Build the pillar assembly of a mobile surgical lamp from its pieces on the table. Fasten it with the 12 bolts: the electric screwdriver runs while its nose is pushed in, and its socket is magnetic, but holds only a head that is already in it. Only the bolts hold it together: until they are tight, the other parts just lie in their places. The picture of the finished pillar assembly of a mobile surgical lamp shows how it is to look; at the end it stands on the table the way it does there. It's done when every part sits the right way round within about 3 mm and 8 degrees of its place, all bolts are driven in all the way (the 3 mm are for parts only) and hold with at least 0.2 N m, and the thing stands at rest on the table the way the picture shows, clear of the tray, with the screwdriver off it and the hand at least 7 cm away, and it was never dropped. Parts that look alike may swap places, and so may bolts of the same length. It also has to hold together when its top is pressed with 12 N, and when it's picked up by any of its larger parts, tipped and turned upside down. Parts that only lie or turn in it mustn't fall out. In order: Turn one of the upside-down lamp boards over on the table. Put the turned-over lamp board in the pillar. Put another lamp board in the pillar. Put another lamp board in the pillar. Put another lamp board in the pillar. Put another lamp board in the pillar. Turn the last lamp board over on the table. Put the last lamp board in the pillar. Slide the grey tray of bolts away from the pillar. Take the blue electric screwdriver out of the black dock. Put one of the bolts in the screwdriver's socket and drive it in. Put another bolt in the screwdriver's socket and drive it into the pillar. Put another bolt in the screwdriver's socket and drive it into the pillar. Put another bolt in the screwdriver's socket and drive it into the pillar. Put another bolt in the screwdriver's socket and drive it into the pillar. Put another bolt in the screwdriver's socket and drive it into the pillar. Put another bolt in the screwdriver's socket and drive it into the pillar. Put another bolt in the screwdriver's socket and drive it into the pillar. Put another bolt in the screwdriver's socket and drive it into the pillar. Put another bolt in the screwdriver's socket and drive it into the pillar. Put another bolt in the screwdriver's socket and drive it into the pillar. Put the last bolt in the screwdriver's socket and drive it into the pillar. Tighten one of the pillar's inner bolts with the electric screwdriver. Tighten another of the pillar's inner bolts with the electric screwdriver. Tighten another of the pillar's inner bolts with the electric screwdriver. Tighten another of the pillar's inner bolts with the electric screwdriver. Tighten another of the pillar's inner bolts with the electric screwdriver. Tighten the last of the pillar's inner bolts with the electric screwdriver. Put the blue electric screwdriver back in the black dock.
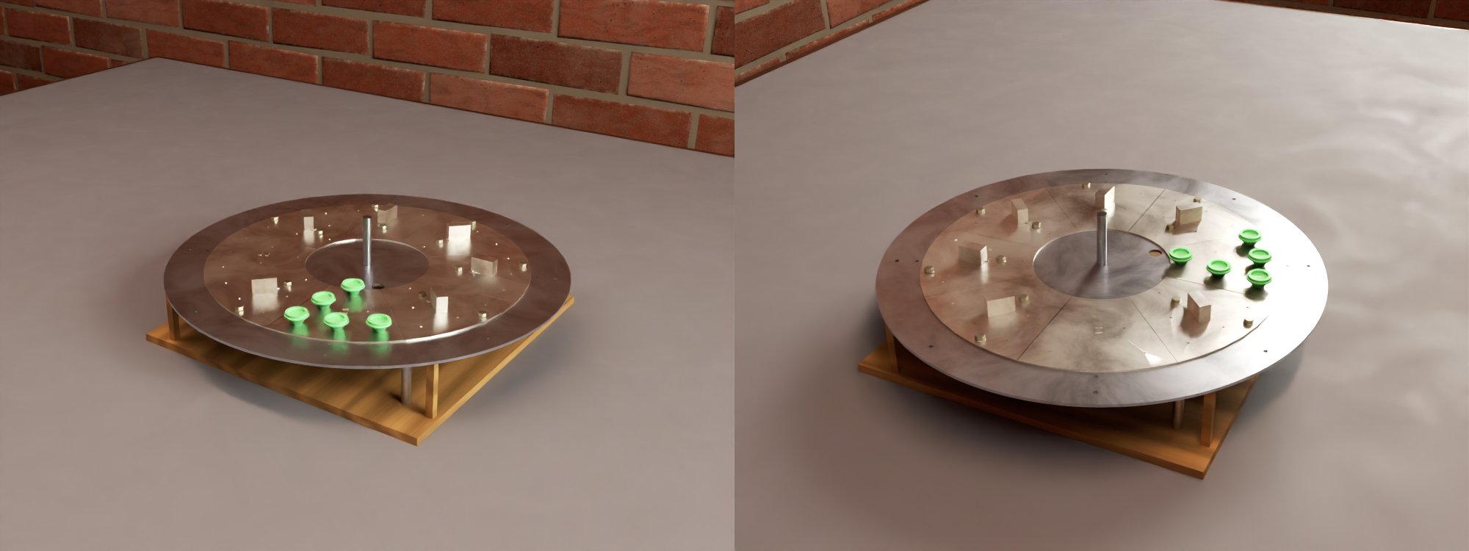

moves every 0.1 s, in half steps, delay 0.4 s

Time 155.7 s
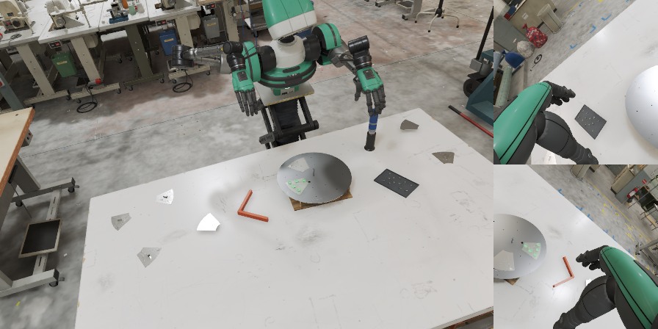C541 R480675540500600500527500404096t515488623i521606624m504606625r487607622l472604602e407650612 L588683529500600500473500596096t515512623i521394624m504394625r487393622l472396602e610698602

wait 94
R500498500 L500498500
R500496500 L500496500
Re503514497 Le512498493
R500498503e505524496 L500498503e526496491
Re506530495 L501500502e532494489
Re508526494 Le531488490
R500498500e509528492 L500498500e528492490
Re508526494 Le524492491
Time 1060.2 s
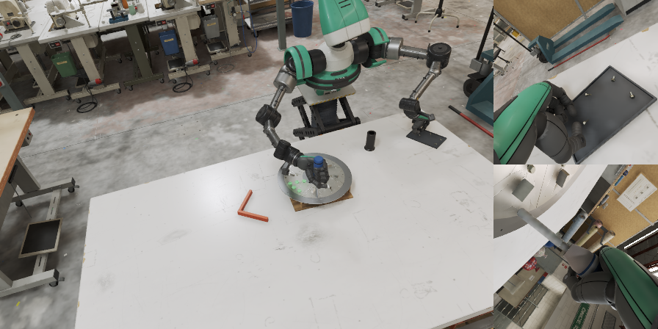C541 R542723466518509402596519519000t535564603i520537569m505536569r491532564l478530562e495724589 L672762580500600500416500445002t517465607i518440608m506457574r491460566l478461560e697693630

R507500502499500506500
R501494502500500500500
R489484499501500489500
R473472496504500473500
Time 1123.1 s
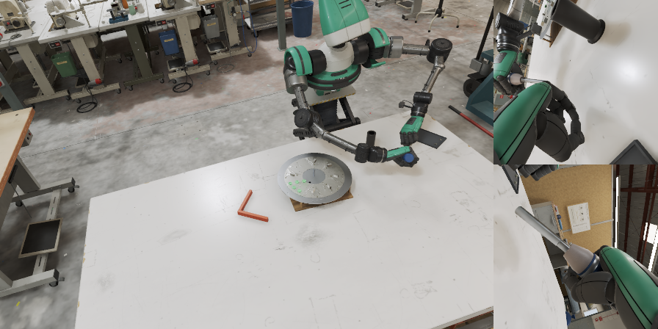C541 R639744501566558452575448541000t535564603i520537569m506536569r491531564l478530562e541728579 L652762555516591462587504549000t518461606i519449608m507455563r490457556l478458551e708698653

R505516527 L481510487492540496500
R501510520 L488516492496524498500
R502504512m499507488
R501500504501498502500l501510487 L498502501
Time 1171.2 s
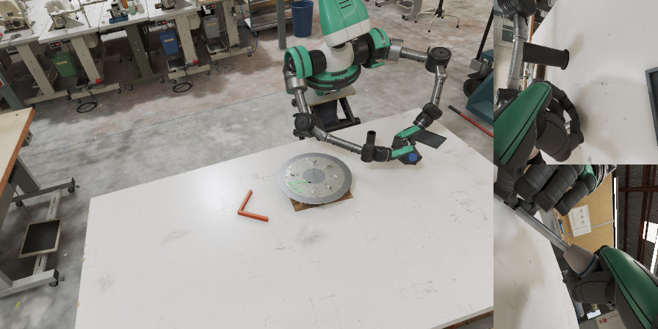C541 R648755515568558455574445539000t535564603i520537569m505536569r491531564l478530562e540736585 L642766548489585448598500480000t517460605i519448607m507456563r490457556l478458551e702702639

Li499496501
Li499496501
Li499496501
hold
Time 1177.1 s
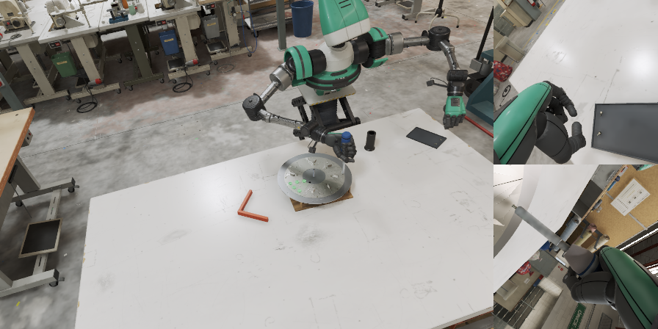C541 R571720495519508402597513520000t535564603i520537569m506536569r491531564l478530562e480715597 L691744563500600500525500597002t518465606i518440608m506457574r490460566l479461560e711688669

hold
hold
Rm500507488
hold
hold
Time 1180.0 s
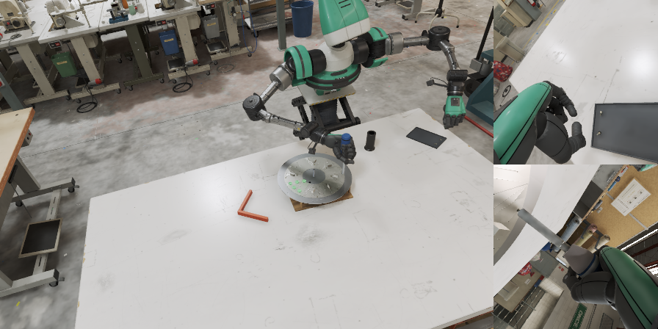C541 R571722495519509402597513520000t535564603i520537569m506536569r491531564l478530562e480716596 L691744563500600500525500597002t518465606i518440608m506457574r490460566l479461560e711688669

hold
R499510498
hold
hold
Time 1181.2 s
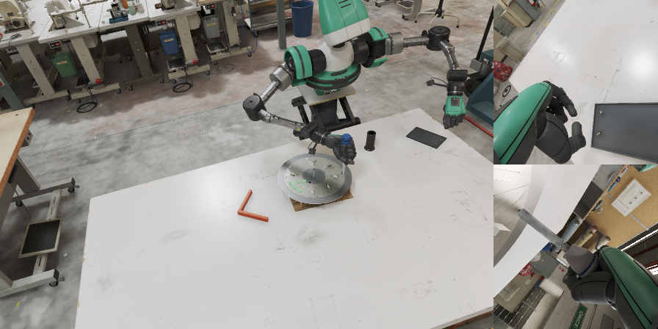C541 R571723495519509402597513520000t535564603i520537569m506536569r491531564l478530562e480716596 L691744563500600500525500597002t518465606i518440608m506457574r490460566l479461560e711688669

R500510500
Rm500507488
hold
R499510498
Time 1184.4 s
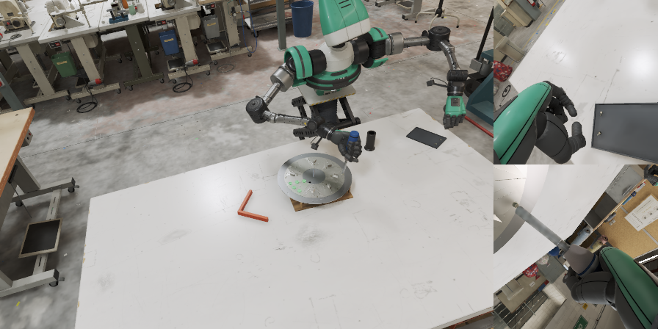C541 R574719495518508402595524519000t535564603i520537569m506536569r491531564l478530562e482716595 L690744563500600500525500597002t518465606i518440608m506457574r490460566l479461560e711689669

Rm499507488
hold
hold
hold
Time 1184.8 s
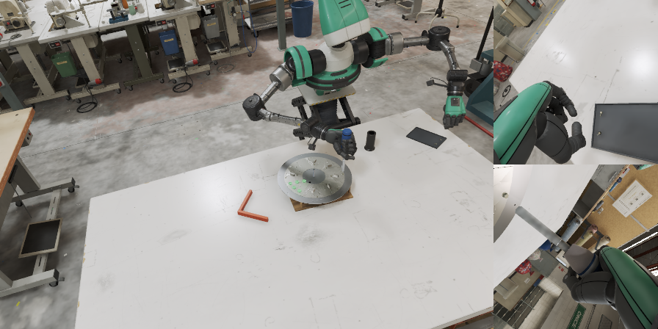C541 R571717495518508402597516519000t535564603i520537569m506536569r491531564l479530562e480715596 L691744563500600500525500597002t518465606i518440608m506457574r490460566l479461560e711688669

Rr498510492l500509487
Rm500507488
hold
hold
hold
hold
Ri502507487
hold
hold
Rr499510491
hold
hold
Ri501507487
Rm500507488
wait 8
Ri500507487
hold
hold
Rl500509488
hold
Rm501507488
hold
Ri501507487r499511492
hold
Rm500507488
hold
hold
hold
Rr499510491l500509487
hold
hold
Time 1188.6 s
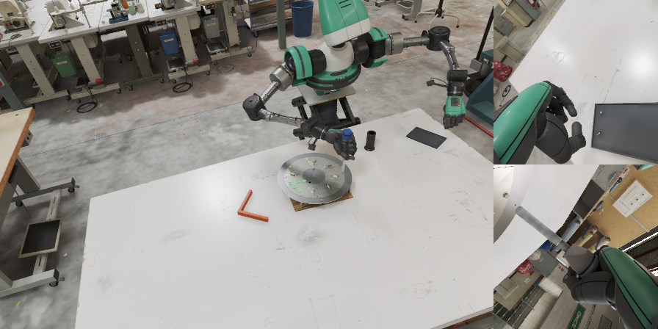C541 R571717495518508402597516519000t535564603i520537569m506536569r491532564l478530562e481715596 L690744563500600500525500597002t518465606i518440608m506457574r490460566l479461560e711688669

hold
Ri502506487m499507488
hold
hold
hold
hold
hold
Ri501507487
Rm500507488
hold
hold
hold
Rr498510491
hold
Ri500507487
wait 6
Ri501506487r499510491
hold
hold
Rm501507488
hold
hold
hold
hold
Rm500507488 L503506500500502500500t500497500i500504500e500494497
L509526498500514500500t500496500i501505500
Rl501509486 L516548497500526500500i501505500
Ri501506487 L519570498500534500500t500498500i501505500
L519576498500536500500i500505500
L514564499500528500500t500497500
L508542501498516501500t500496500
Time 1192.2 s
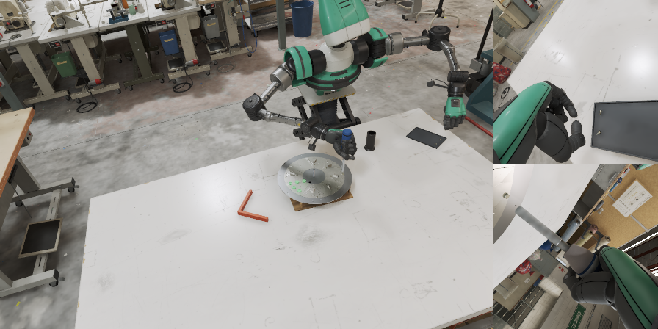C541 R571717495518508402597516519000t535564603i520537569m506536569r491531564l478530562e480715596 L692748563500600500532500595000t518462606i519444608m506457574r490460566l479461560e711689667

Rm499507488 L504520502t500500499i500502499
Rr499511492 L501504502499502498500t500498498i501504497m500500499r500500499l500500499
Rl500509487 Lt501495497i502506496m500500497r500500497l500500497
Lt501493497i501507496m500500497l501500497
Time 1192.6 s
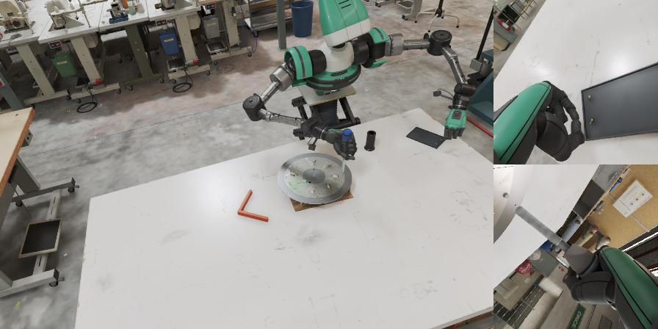C541 R571717495518508402597516519000t535564603i520537569m506536569r491531564l479530562e480715596 L695763562500600501552499586000t518460607i519448609m506457574r490460566l479461560e711693662

Lt501494497m500500497r500500497l501499497
Li501506496m500500497r500500497l501499497
L498502501m500500497r500500497
L497506503m500500497r500500497l500500498
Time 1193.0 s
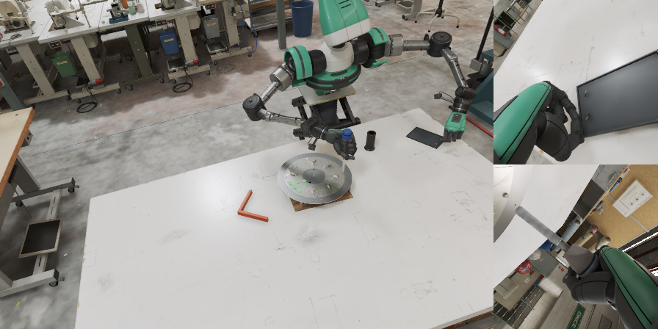C541 R571717495518508402597516519000t535564603i520537569m505536569r491532564l478530562e480715596 L695764562500600500553500585000t518460606i520449608m506457572r490460564l479461557e711693662

Rm500507488r499510491 L491506505m500500497r500500497l500500498
L486504509m500500497l500500498
L486504511m500500497r500499498l500499498
L486506511m500499498
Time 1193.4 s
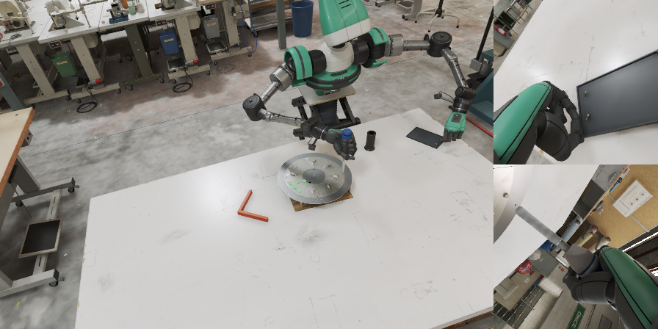C541 R571717495518508402597516519000t535564603i520537569m505536569r491532564l478530562e480715596 L695764562500600500553500585000t518460606i520449608m506457568r490460561l479460554e711693662

L488504510l500499499
L486500509m500499499r499499499l500499499e501492504
Re499494498 Lm500499499
Lr499499499
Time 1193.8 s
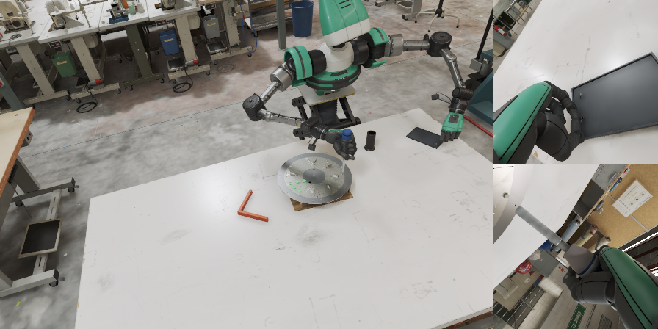C541 R571717495518508402597516519000t535564603i520537569m505536569r491531564l478530562e480715596 L693766564500600500553500585000t518460606i520449608m506457564r491460558l479460552e711693663

L498498501r500498499
hold
hold
hold
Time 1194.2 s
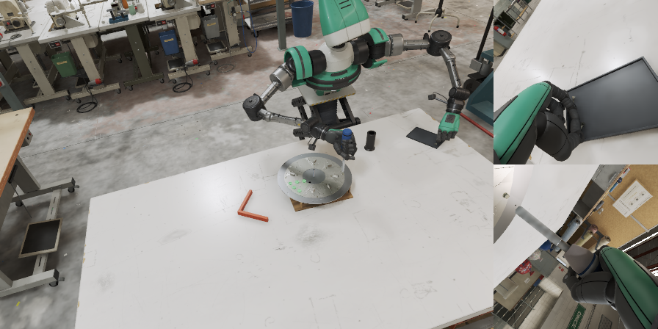C541 R571717495518508402597516519000t535564603i520537569m505536569r491531564l478530562e480715596 L690766565500600500553500585000t518460606i520449608m506455563r490458556l478458551e711692664

Rm501507488 L503494500i500505496m500500501r500500501l500500501
L504480499t500499498i499500498m500501504r500502504
L509472495t500504500i499494500m500502506r500504505l501502505
L516474492t500506501i499492501m500501509r500502508l501502507
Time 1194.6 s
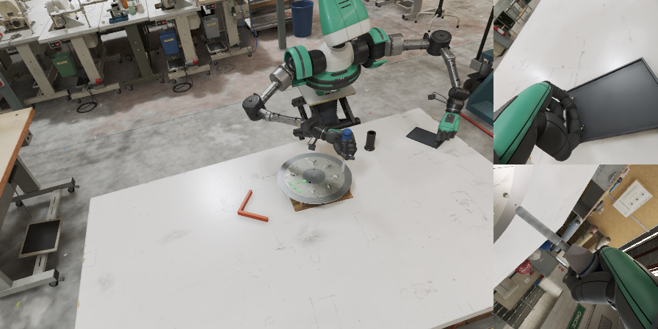C541 R571717495518508402597516519000t535564603i520537569m505536569r491531564l478530562e480715596 L690766565500600500553500585000t518460606i520449608m506455563r490457556l478458550e711692664

L519480489
Rm500507488 L517484489m500500505l500501504
Rr498510492 L512490493i500499500r500500502l500500502
Ll500500501
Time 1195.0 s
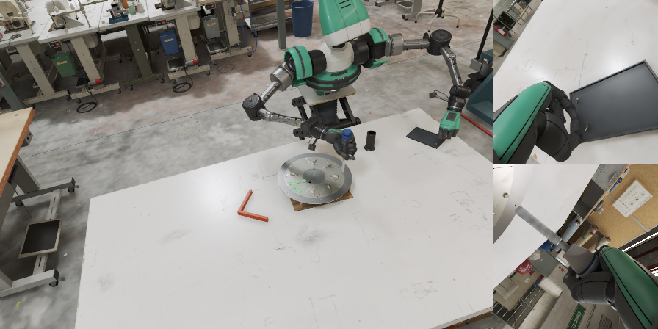C541 R571717495518508402597516519000t535564603i520537569m506536569r491531564l478530562e480715596 L691763565500600500553500585000t517461605i519447607m506456566r490459559l478459553e711692664

hold
L500498500
Rm499507488
hold
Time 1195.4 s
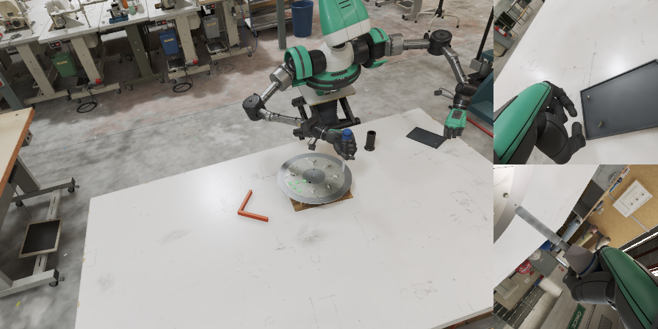C541 R571717495518508402597516519000t535564603i520537569m506536569r491531564l478530562e480715596 L695760562500600500553500585002t517465607i518441608m506457574r490460566l479461559e711691663

hold
hold
hold
hold
Rr499510491
hold
hold
Rm500507489
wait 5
Lt500499500i500501500
Rm501507488 L496500498500510500500t500495500i500505500
L488500495500522500500
Rl500510488 L483502488500536500500i501505500
L477504485500546500500i501505500
L475506482500554500500t500498500
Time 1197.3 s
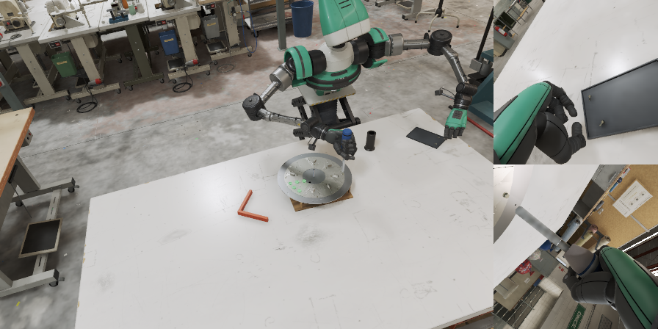C541 R571717495518508402597516519000t535564603i520537569m505536569r491531564l478530562e480715596 L695759562500600500554500584001t517465607i518441608m506457574r490460566l479461559e711691663

Rm500507488 L475506482500558500500t500496500i500502499
L475504482500556500500t500500499i500502498e474506431
L478504482500550500500t501497497i501504497m500500499r500500499l500500499
L483508488500540500500t501495496i501507496m500500497r500500497l500500497
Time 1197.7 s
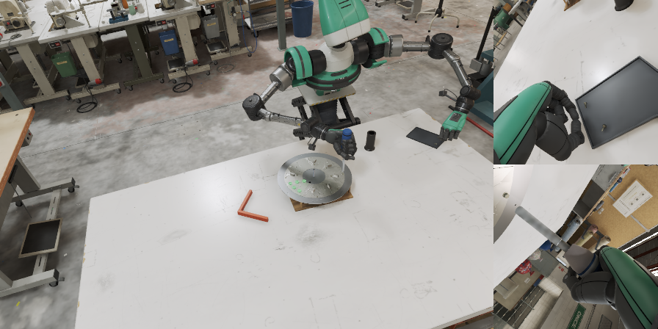C541 R571717495518508402597516519000t535564603i520537569m506536569r491531564l478530562e480715596 L691760560500600500576500565000t517461607i519448609m506457574r490460566l479461559e709692656

L488516495500526500500t501494497m500500497l501500497
L493512498500514500500m500500497r500500497
Rm499507488l500509487 Lm500500497r500500497l501499498
Lm500500497r500500497l500500498
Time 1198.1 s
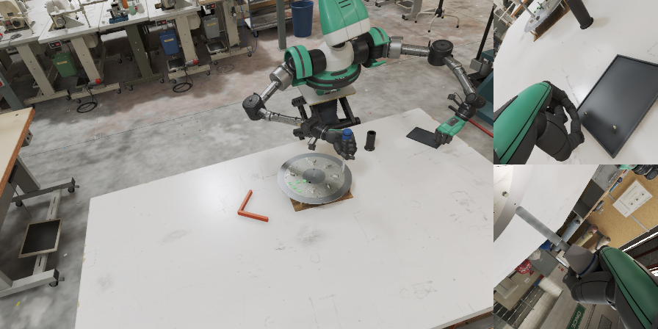C541 R571717495518508402597516519000t535564603i520537569m506536569r491531564l478530562e480714596 L686761556500600500595500531000t518460606i520449607m507457574r490460566l479461559e704694642

Lm500500497r500500497l500500498
Lm500500497r500500497l500500498
Lm500500497r500499497l500499498
Rm500507488r499511492 L501500502m500500497l500499498
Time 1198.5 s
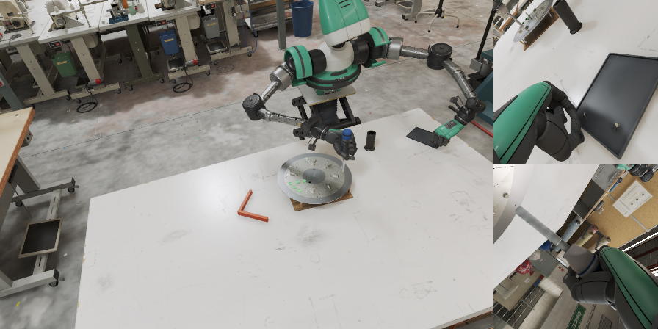C541 R571717495518508402597516519000t535564603i520537569m505536569r491531564l478530562e480714596 L685764555500600500598500522000t518460606i519450607m507457569r490460561l479460555e702696637

L501504502r500499498
L501508504m500499498r500499499l500499499
L499508511
L497506515m500499499r499499499l500499499
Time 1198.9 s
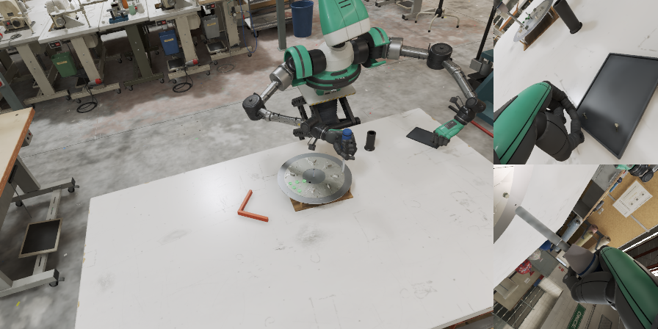C541 R571717495518508402597516519000t535564603i520537569m505536569r491532564l478530562e480714596 L685764555500600500598500522000t518460606i519450607m507457565r490459558l479460553e702696637

Rr499510491 L496504517m500499499r499499499
L496502517r499499499
L495502519
L495500519r500499500
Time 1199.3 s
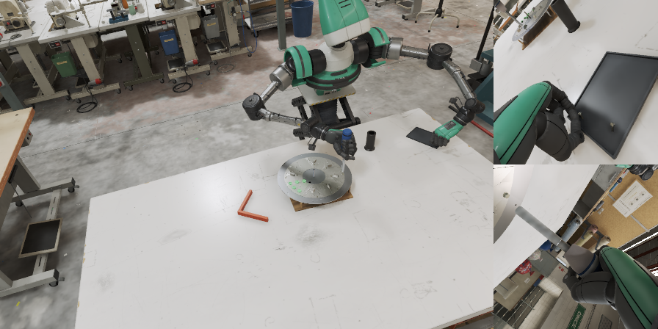C541 R571717495518508402597516519000t535564603i520537569m505536569r491532564l478530562e480714596 L685766557500600500597500522000t518460606i519450607m507456563r490458557l478458551e702697639

L497500518
L496498514
hold
L500498503
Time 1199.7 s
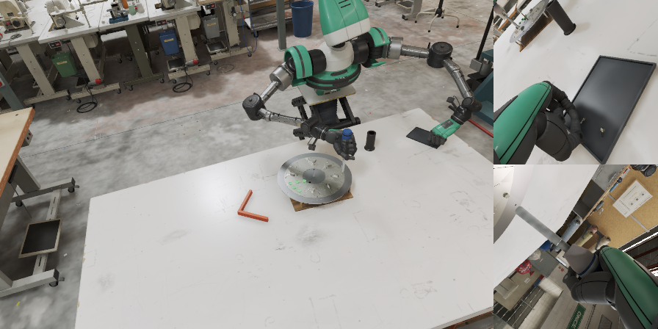C541 R571717495518508402597516519000t535564603i520537569m505536569r491532564l478530562e480714596 L684766560500600500597500522000t518460606i519450607m507455562r489458556l478458551e704697642

Rm501507488
Rl501509486
hold
Rm500507488
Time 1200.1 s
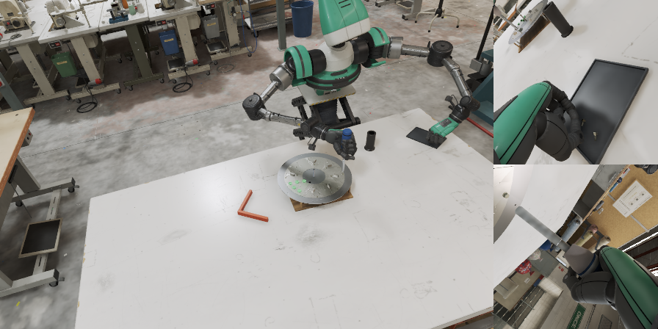C541 R571717495518508402597516519000t535564603i520537569m505536569r491532564l478530562e480714596 L683766562500600500597500522000t518460606i519450607m507455562r490457556l478458551e705696644

L500490500t501496498i501503498m500500502r500500501l500501501
L502478496t500500499i500498499m500501505r500502504l500500503e499486496
L503474487t500505500i499492500m499500508r500502508l500501505
Rl500509487 L503476479t500506501i499492501m499500506r500501505l501502505
L505482478i499494501m500500504r500500502l500501503
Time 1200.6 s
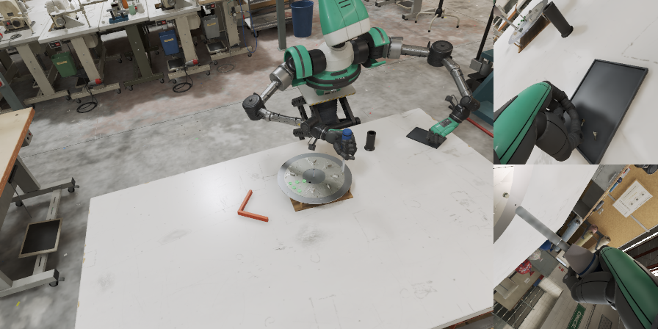C541 R571717495518508402597516519000t535564603i520537569m506536569r491532564l479530562e480714596 L683766562500600500597500522000t518460606i519450607m507455563r490457556l478458551e705696645

L503486482m500500502r500500502l500500502
L502490490m500500502l500500502
Lm500500502r500500502
Rm499507488 Lr500500502
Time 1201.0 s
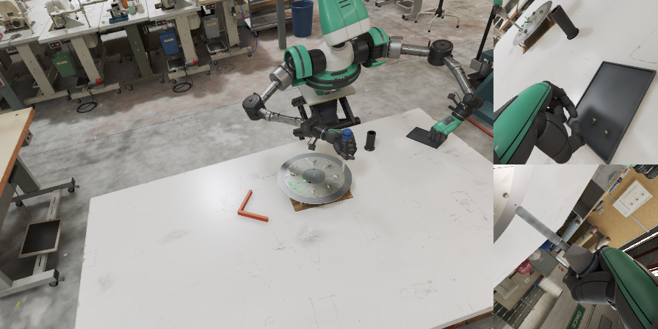C541 R571717495518508402597516519000t535564603i520537569m506536569r491532564l479530562e480714596 L684761559500600500597500522002t518465607i519441608m506455571r490459563l478460557e704694641

Lm500501501r500501501l501500501
Lm500501501
Ll500501501
hold
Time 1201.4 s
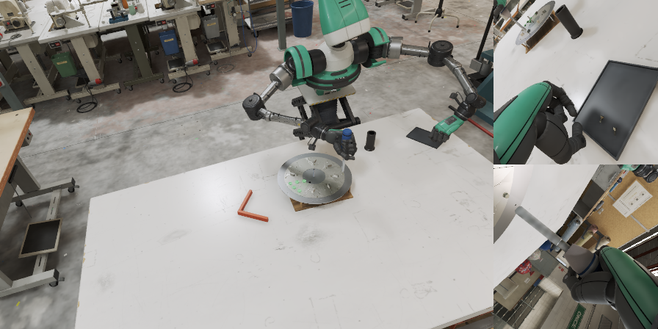C541 R571717495518508402597516519000t535564603i520537569m505536569r491532564l478530562e480714596 L684760557500600500597500522003t518466607i518440608m506456573r490460566l479460559e703694640

Rm500507488r498510491
hold
Ll501500500
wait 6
L498500501500490500500
L500500503500476500500
Rr499510492 L501498504500460500500
L501498507500448500500
L500500510500442500500e523486556
L499500511498440501500
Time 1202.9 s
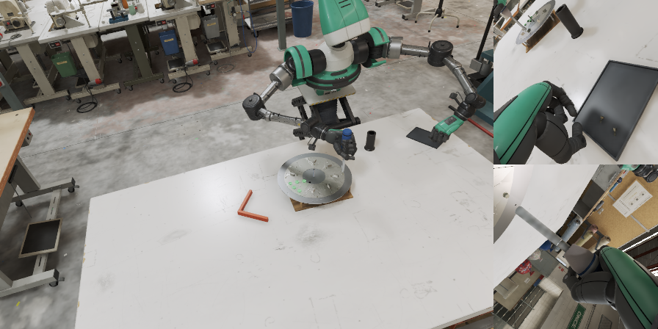C541 R571717495518508402597516519000t535564603i520537569m505536569r491531564l478530562e480714596 L684760557500600500597500525003t518466607i518440608m506457574r490460566l479461560e703694641

L498500510498438501500
L498496507499438498500
Ri501507487m501507488 L499500508500438500500e505482535
L499502508500438500500
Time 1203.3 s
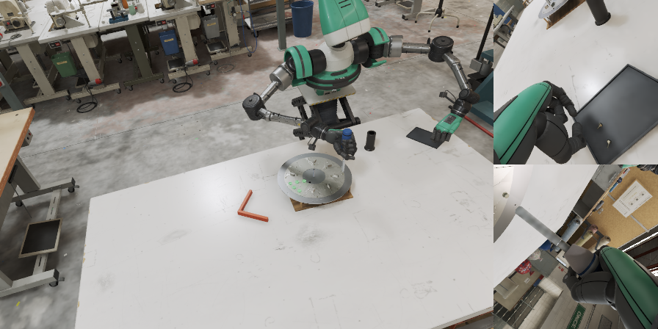C541 R571717495518508402597516519000t535564603i520537569m505536569r491532564l478530562e480715596 L684760559500600501579499562003t518466607i518440608m506457574r490460566l479461560e709692653

L499502508500436500500
Rm500507488 L498506510500436500500
L498500507500436500500
L501500507500436500500
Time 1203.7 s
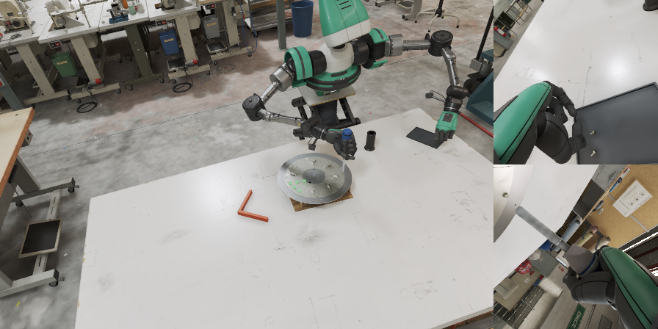C541 R571717495518508402597516519000t535564603i520537569m506536569r491532564l478530562e480715596 L684760560500600500548499588003t518466607i518440608m506457574r490460566l479461560e710690660

L501500507499436498500
L501500507499438498500e496494480
L501500507500438500500
L501500507500436500500
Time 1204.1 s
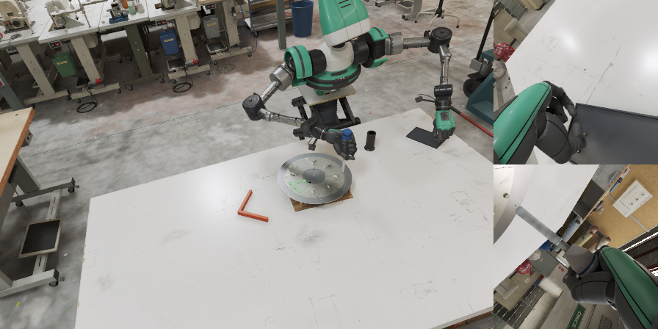C541 R571717495518508402597516519000t535564603i520537569m506536569r491532564l478530562e480714596 L684761562500600501504499600003t518466607i518440608m506457574r490460566l479461560e711688663

L499504508502436499500
Rr499510491 L498502507500438500500e488494451
Rm499507488 L499502508500438500500
L499500508502436499500
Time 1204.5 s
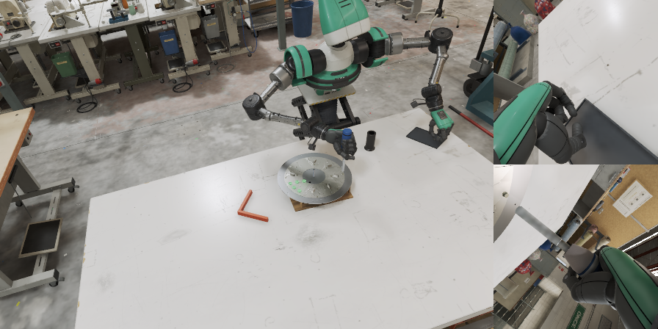C541 R571716495518507402597516519000t535564603i520537569m506536569r491532564l478530562e480714596 L684761563500600500459500591003t518466607i518440608m506457574r490460566l479461560e710688660

L498498507503436500500
L498502507503436500500e475496445
L499502508503438500500
Rm500507488 L499500508502438499500
